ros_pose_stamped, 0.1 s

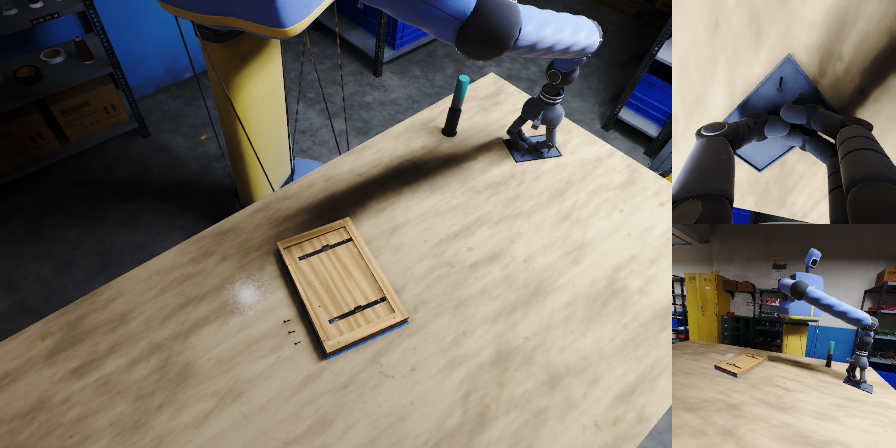R 800 100 6, 0 0 -100, -99 15 0, 0, tips 0 -5 156, 15 5 158, -15 3 158. Base. Camera 732 -1055 954, -27 53 -80, 89 45 1
pose: {position: {x: 0.7999, y: 0.0995, z: 0.0063}, orientation: {x: 0.654, y: -0.757, z: -0.001, w: 0.000}}
gripper: {position: 0.0000}
thumb: {thumb_x: 0.0000, thumb_y: -0.0049, thumb_z: 0.1557}
index: {index_x: 0.0152, index_y: 0.0051, index_z: 0.1582}
middle: {middle_x: -0.0152, middle_y: 0.0034, middle_z: 0.1580}
base: {forward: 0.0000, left: 0.0000, turn_left: 0.000}

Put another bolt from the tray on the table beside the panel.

pose: {position: {x: 0.8001, y: 0.0994, z: 0.0140}, orientation: {x: 0.654, y: -0.757, z: -0.001, w: 0.001}}
thumb: {thumb_x: 0.0000, thumb_y: -0.0009, thumb_z: 0.1537}
index: {index_x: 0.0152, index_y: -0.0007, index_z: 0.1559}
middle: {middle_x: -0.0152, middle_y: 0.0004, middle_z: 0.1560}
